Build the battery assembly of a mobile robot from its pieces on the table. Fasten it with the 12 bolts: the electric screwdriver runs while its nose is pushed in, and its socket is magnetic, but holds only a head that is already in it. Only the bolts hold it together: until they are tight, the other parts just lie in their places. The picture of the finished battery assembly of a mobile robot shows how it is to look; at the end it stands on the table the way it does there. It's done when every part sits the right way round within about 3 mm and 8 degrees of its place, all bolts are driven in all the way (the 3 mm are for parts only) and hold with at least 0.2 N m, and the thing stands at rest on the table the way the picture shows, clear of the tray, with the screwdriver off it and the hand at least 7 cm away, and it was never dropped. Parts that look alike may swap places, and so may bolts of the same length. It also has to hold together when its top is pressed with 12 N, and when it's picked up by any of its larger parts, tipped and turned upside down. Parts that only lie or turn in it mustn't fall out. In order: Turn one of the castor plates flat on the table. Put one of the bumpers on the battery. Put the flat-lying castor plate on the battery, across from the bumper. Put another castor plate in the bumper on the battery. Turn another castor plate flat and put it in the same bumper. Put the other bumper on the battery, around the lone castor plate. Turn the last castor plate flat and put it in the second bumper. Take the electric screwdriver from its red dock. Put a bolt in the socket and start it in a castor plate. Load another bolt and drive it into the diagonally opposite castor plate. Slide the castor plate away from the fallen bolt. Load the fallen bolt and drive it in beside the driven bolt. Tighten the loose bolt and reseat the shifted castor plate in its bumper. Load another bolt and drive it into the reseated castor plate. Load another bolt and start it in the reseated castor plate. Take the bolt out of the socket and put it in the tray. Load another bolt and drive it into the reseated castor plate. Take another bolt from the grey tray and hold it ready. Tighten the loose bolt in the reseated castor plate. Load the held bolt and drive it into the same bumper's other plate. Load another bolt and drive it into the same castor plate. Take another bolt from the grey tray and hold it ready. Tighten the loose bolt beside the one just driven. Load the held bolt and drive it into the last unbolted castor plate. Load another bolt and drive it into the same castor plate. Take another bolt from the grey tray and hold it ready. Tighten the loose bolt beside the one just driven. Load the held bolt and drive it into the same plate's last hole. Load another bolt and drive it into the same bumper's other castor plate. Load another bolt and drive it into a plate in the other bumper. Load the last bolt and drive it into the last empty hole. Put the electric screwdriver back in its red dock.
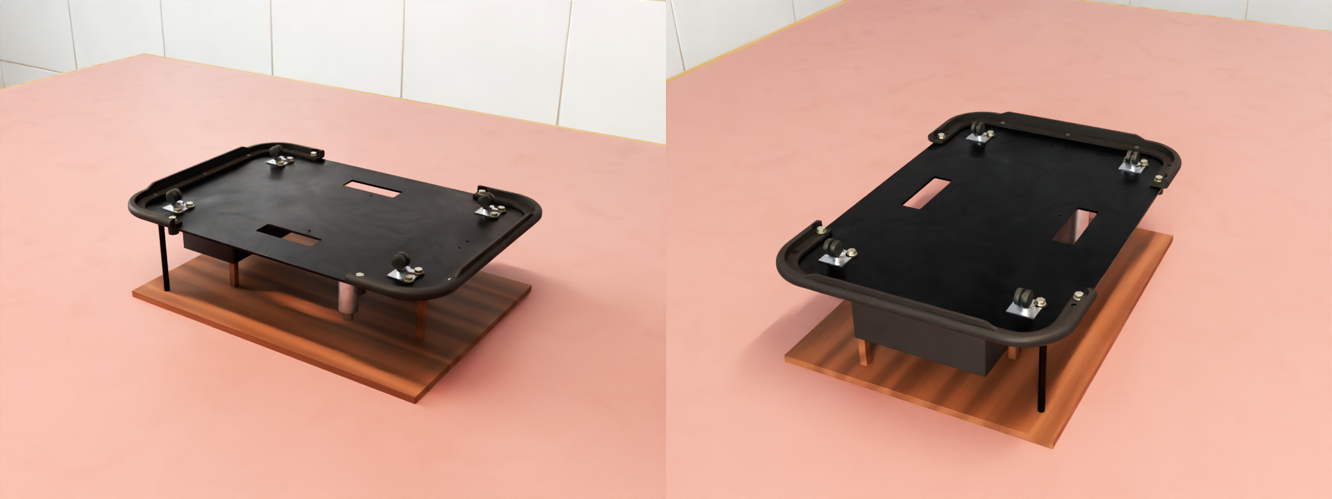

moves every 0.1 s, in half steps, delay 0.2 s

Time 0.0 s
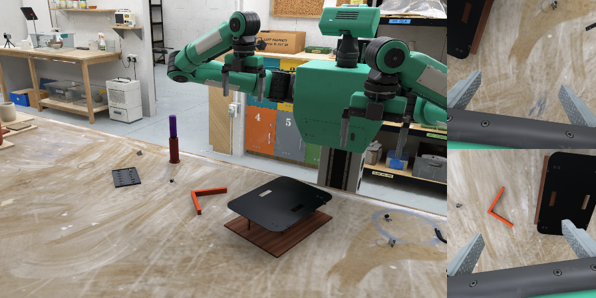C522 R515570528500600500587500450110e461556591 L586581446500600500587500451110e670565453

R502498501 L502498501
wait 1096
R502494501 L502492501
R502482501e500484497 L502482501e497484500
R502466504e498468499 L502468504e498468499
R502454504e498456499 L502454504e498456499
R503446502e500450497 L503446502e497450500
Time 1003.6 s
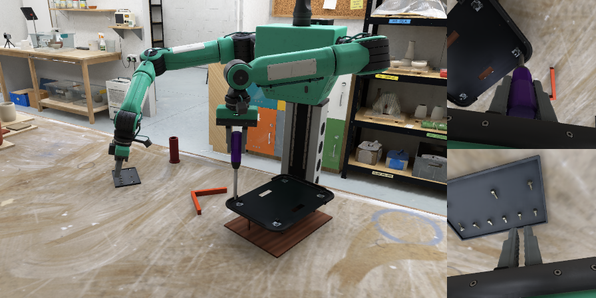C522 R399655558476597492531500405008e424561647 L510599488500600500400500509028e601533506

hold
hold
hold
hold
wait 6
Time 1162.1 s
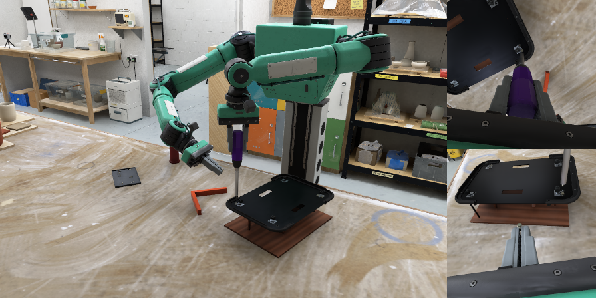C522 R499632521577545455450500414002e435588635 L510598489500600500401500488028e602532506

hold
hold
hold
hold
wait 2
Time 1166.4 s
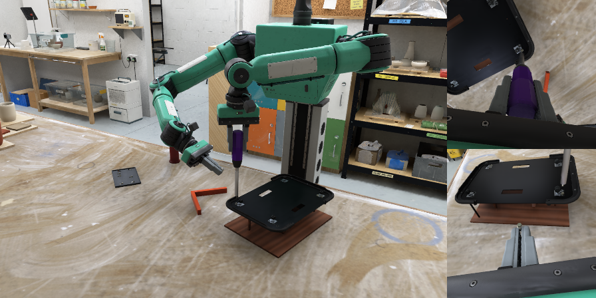C522 R499632521577545455450500414002e435588635 L510598489500600500401500488028e602532506

hold
hold
hold
hold
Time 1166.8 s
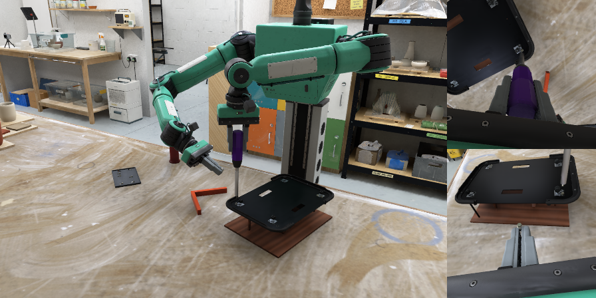C522 R499632521577545455450500414002e435588635 L510598489500600500401500488028e602532506

hold
hold
hold
hold
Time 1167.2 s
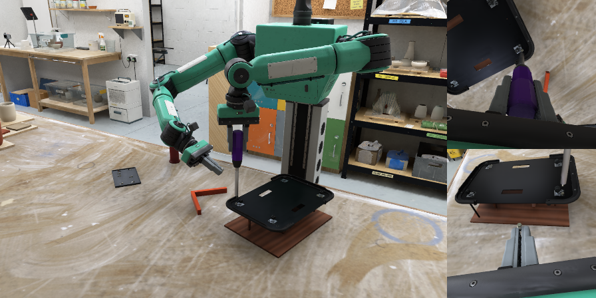C522 R499632521577545455450500414002e435588635 L510598489500600500401500488028e602532506

hold
hold
hold
hold
hold
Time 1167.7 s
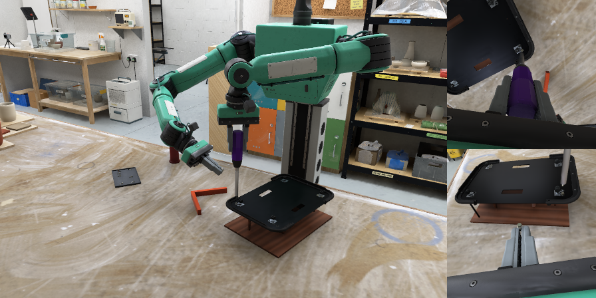C522 R499632521577545455450500414002e435588635 L510598489500600500401500488028e602532506

hold
hold
hold
hold
hold
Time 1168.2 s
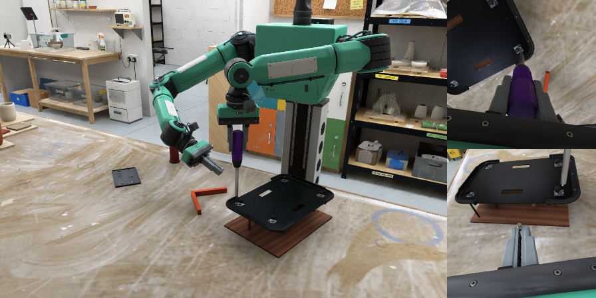C522 R499632521577545455450500414002e435588635 L510598489500600500401500488028e602532506

hold
hold
hold
hold
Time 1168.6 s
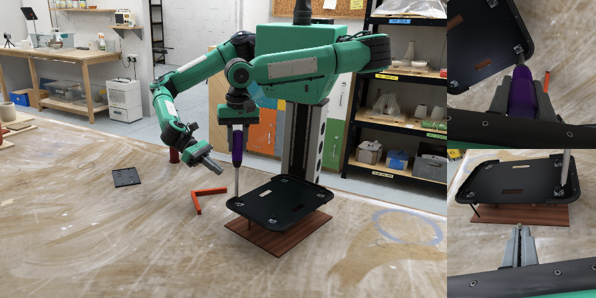C522 R499632521577545455450500414002e435588635 L510598489500600500401500488028e602532506

hold
hold
hold
hold
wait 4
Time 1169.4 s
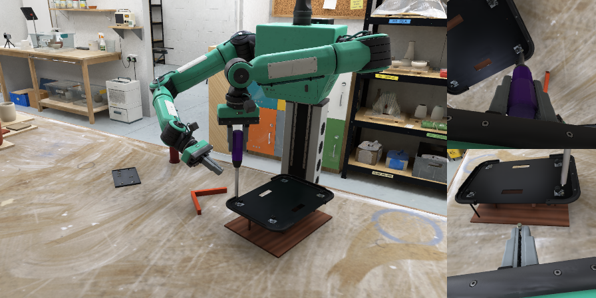C522 R499632521577545455450500414002e435588635 L510598489500600500401500488028e602532506

hold
hold
hold
hold
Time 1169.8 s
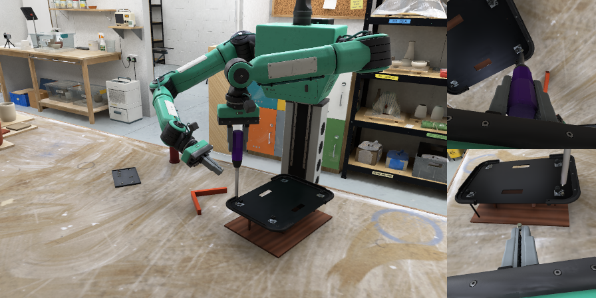C522 R499632521577545455450500414002e435588635 L510598489500600500401500488028e602532506

hold
hold
hold
hold
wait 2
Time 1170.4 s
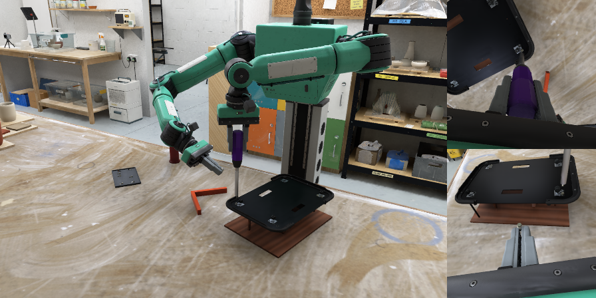C522 R499632521577545455450500414002e435588635 L510598489500600500401500488028e602532506

hold
hold
hold
hold
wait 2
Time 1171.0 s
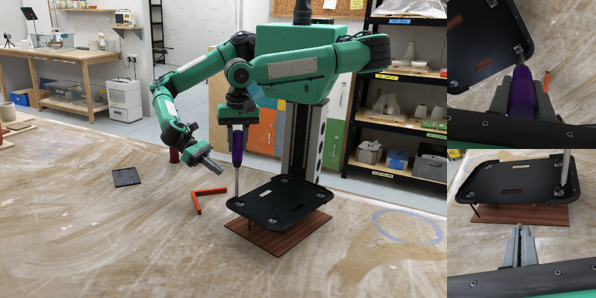C522 R499632521577545455450500414002e435588635 L510598489500600500401500488028e602532506

hold
hold
hold
hold
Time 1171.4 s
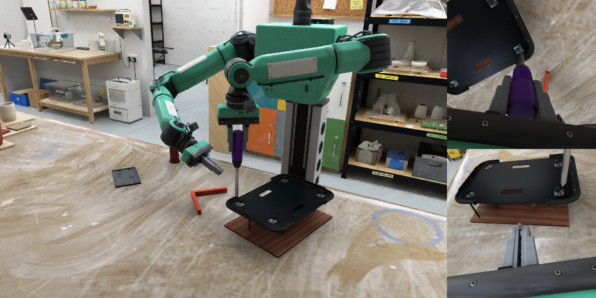C522 R499632521577545455450500414002e435588635 L510598489500600500401500488028e602532506

hold
hold
hold
hold
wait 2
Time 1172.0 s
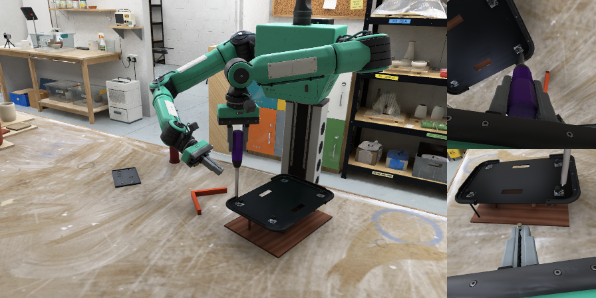C522 R499632521577545455450500414002e435588635 L510598489500600500401500488028e602532506

hold
hold
hold
hold
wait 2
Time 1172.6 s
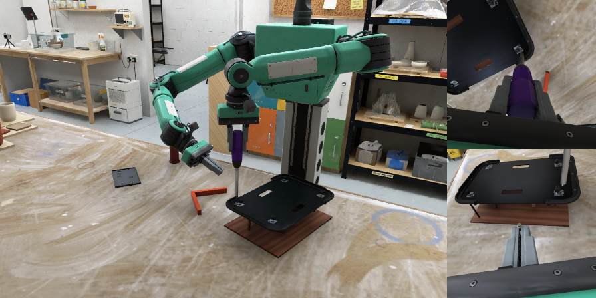C522 R499632521577545455450500414002e435588635 L510598489500600500401500488028e602532506

hold
hold
hold
hold
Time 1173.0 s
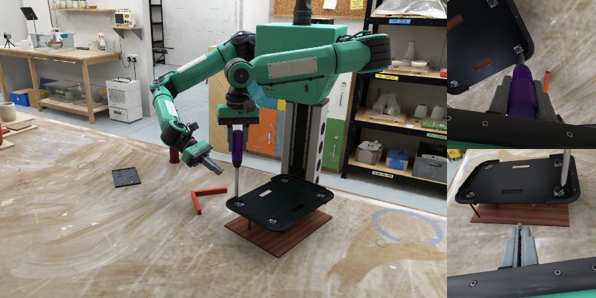C522 R499632521577545455450500414002e435588635 L510598489500600500401500488028e602532506

hold
hold
hold
hold
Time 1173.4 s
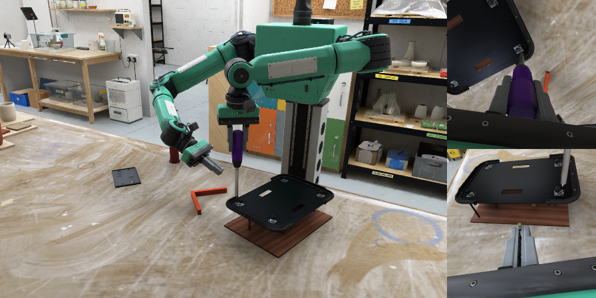C522 R499632521577545455450500414002e435588635 L510598489500600500401500488028e602532506

hold
hold
hold
hold
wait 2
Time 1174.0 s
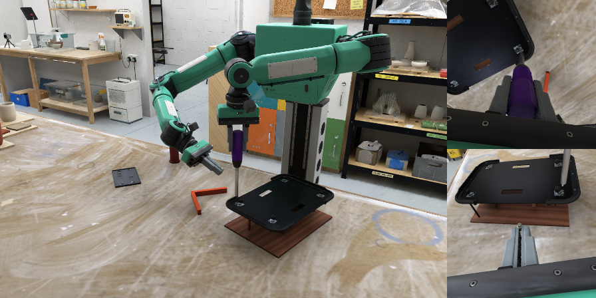C522 R499632521577545455450500414002e435588635 L510598489500600500401500488028e602532506

hold
hold
hold
hold
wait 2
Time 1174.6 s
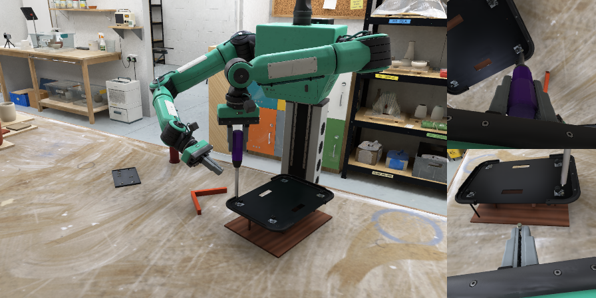C522 R499632521577545455450500414002e435588635 L510598489500600500401500488028e602532506

hold
hold
hold
hold
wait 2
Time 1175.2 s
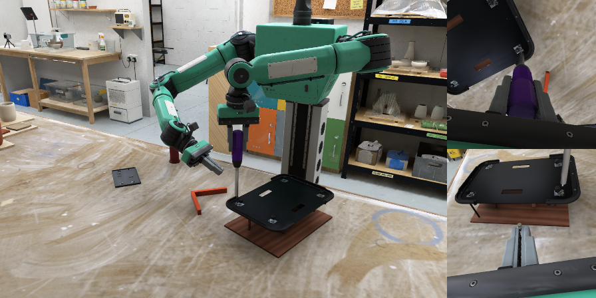C522 R499632521577545455450500414002e435588635 L510598489500600500401500488028e602532506

hold
hold
hold
hold
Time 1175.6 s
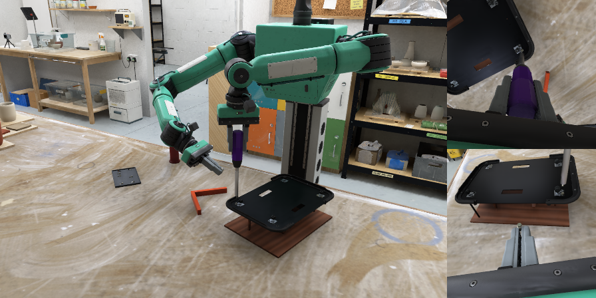C522 R499632521577545455450500414002e435588635 L510598489500600500401500488028e602532506

hold
hold
hold
hold
hold
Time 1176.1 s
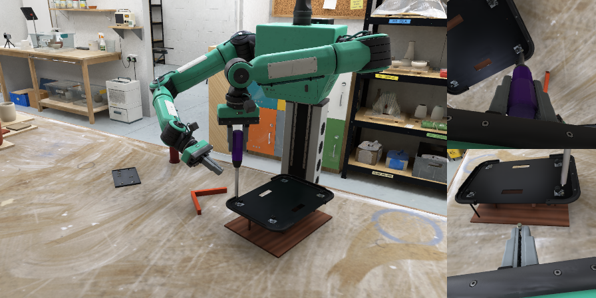C522 R499632521577545455450500414002e435588635 L510598489500600500401500488028e602532506

hold
hold
hold
hold
hold
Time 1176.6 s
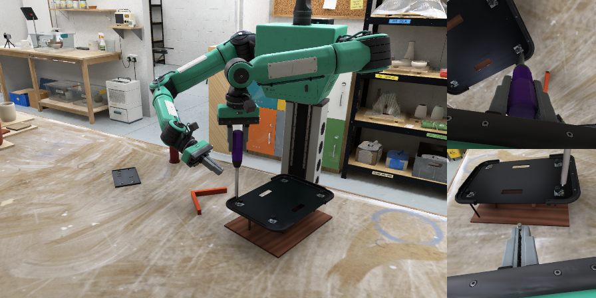C522 R499632521577545455450500414002e435588635 L510598489500600500401500488028e602532506

hold
hold
hold
hold
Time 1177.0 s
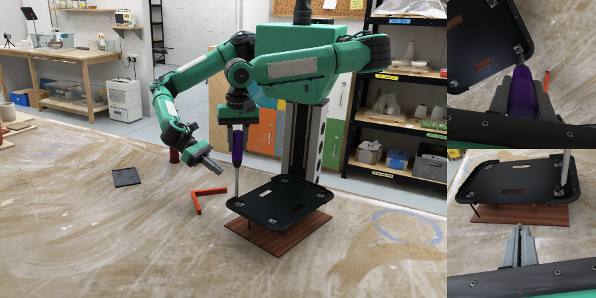C522 R499632521577545455450500414002e435588635 L510598489500600500401500488028e602532506

hold
hold
hold
hold
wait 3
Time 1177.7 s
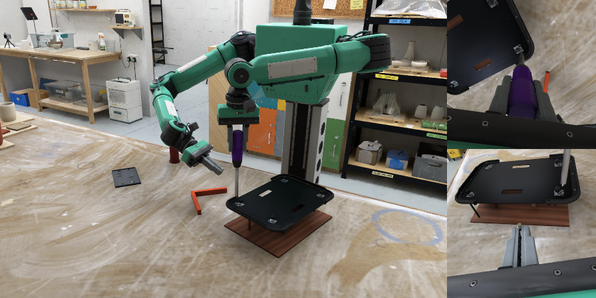C522 R499632521577545455450500414002e435588635 L510598489500600500401500488028e602532506

hold
hold
hold
hold
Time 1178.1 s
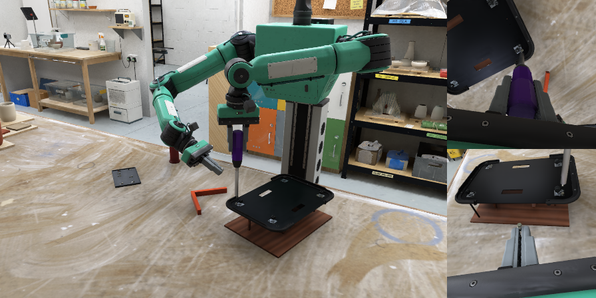C522 R499632521577545455450500414002e435588635 L510598489500600500401500488028e602532506

hold
hold
hold
hold
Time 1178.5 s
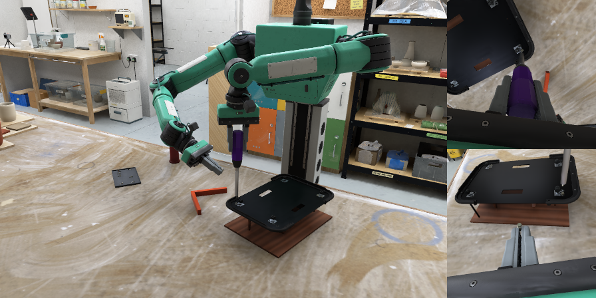C522 R499632521577545455450500414002e435588635 L510598489500600500401500488028e602532506

hold
hold
hold
hold
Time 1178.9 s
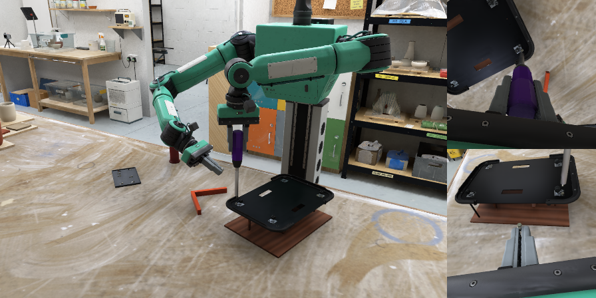C522 R499632521577545455450500414002e435588635 L510598489500600500401500488028e602532506

hold
hold
hold
hold
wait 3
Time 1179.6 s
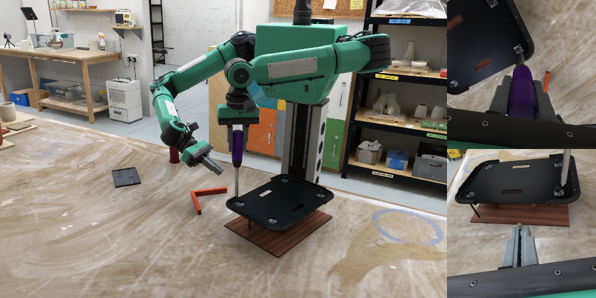C522 R499632521577545455450500414002e435588635 L510598489500600500401500488028e602532506

hold
hold
hold
hold
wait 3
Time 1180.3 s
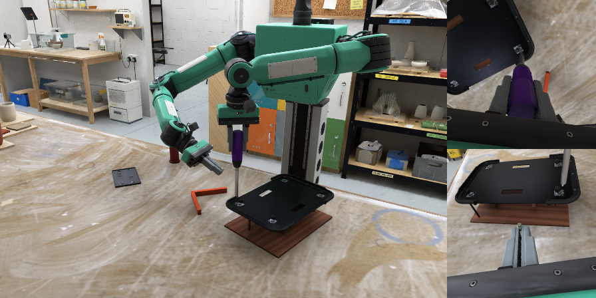C522 R499632521577545455450500414002e435588635 L510598489500600500401500488028e602532506

hold
hold
hold
hold
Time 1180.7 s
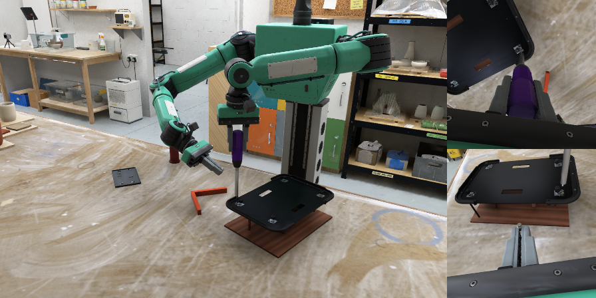C522 R499632521577545455450500414002e435588635 L510598489500600500401500488028e602532506

hold
hold
hold
hold
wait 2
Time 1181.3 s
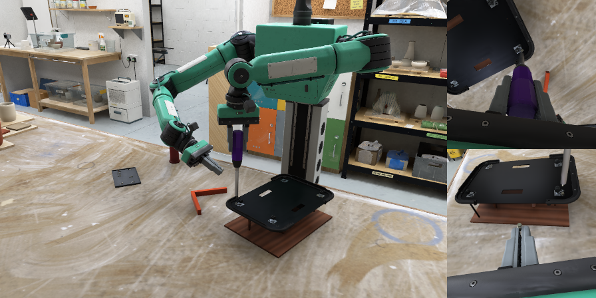C522 R499632521577545455450500414002e435588635 L510598489500600500401500488028e602532506

hold
hold
hold
hold
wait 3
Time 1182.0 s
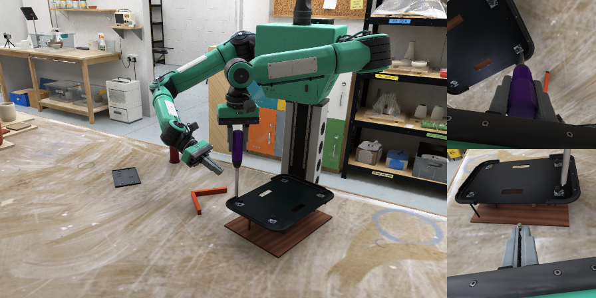C522 R499632521577545455450500414002e435588635 L510598489500600500401500488028e602532506

hold
hold
hold
hold
hold
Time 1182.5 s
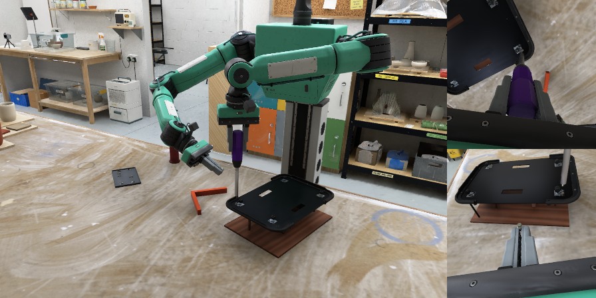C522 R499632521577545455450500414002e435588635 L510598489500600500401500488028e602532506

hold
hold
hold
hold
hold
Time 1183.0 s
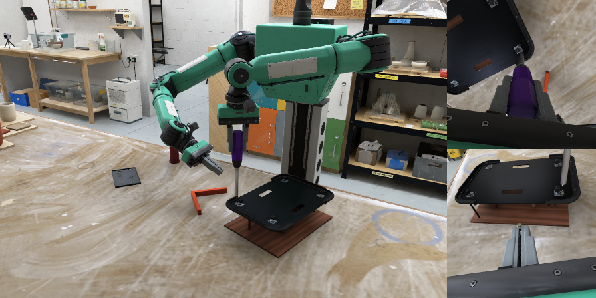C522 R499632521577545455450500414002e435588635 L510598489500600500401500488028e602532506

hold
hold
hold
hold
hold
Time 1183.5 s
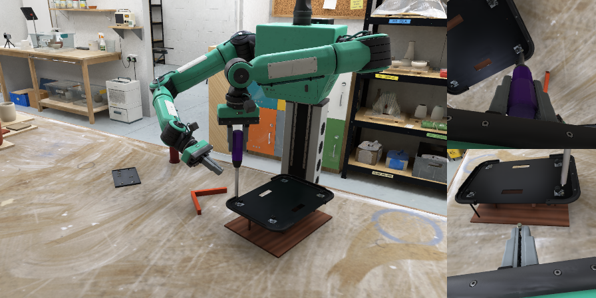C522 R499632521577545455450500414002e435588635 L510598489500600500401500488028e602532506

hold
hold
hold
hold
hold
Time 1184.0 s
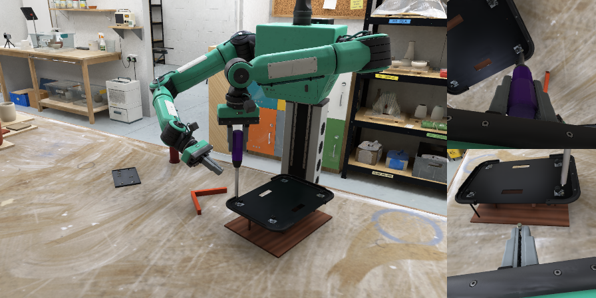C522 R499632521577545455450500414002e435588635 L510598489500600500401500488028e602532506

hold
hold
hold
hold
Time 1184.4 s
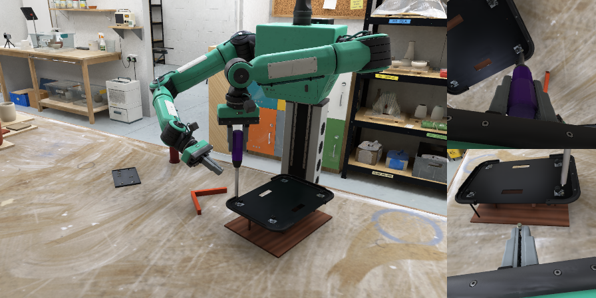C522 R499632521577545455450500414002e435588635 L510598489500600500401500488028e602532506

hold
hold
hold
hold
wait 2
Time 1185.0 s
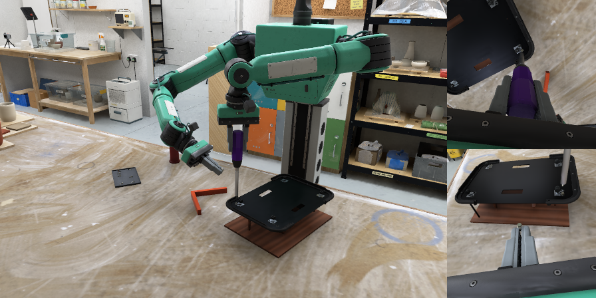C522 R499632521577545455450500414002e435588635 L510598489500600500401500488028e602532506

hold
hold
hold
hold
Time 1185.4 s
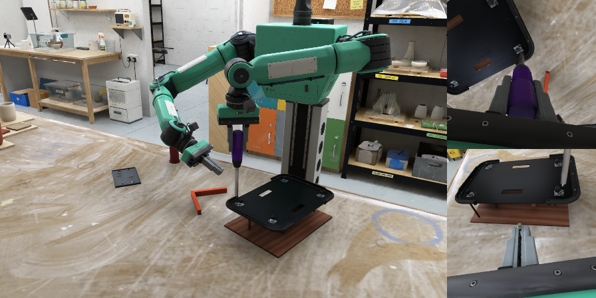C522 R499632521577545455450500414002e435588635 L510598489500600500401500488028e602532506

hold
hold
hold
hold
hold
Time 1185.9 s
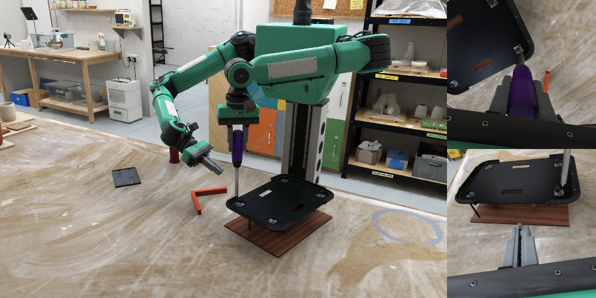C522 R499632521577545455450500414002e435588635 L510598489500600500401500488028e602532506

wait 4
R500498503
R494500505500498503500
R484502511502496507500
R470506517506492512500
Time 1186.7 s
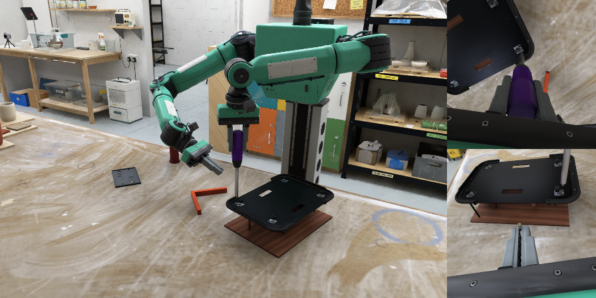C522 R499632521577546455450500413002e435588635 L510598489500600500401500488028e602532506

R457510525508488516500 L502494501
R440512530509484522500 L502492501
R425516534511482528500 L502488504500502500500
R414518539513478532500 L500484510500508500500
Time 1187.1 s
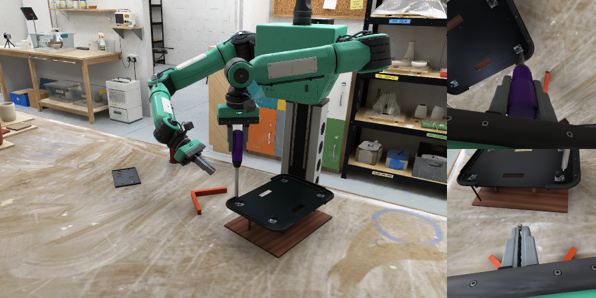C522 R491634525575555463456499410002e434585636 L510598489500600500401500488028e602532506

R408520544514476535500 L497480518500516500500
R405520544511476538500 L494476528500526500500
R405518544510476540500e490460490 L491472536500536500500
R401516546509476539500 L491468543500544500500
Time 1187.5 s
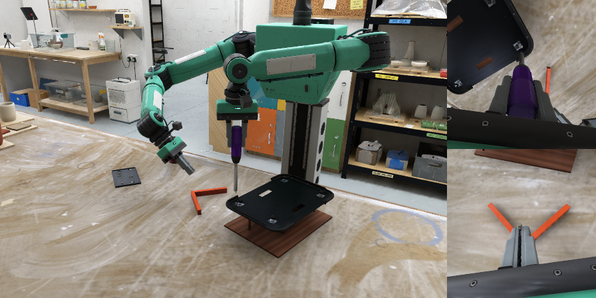C522 R471639534564574480472499404002e431577636 L509595491500600500400500497028e601531507

R396516547506476539500 L492468548502550501500
R396518547506474539500 L486468552502556501500
R401518546505474541500 L484472555500558500500e477488511
R403516543502476541500 L484476558500558500500
